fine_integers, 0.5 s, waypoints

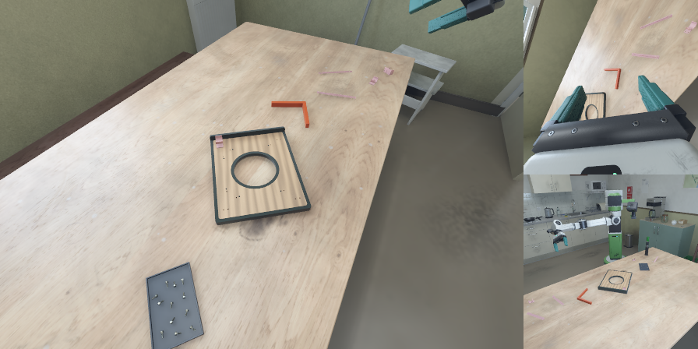R 912 -444 353, 73 29 -62, -7 -87 -49, 94. Base. Head -25 52. Camera 510 163 551, 56 -26 -79, -42 -91 0
91176,-44387,35350,-24613,3713,-10417,9400,0,0,0,-4376,9072

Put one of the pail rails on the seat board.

83332,-35497,34067,-27710,714,-5977,9400,0,1,-1,-4371,9070
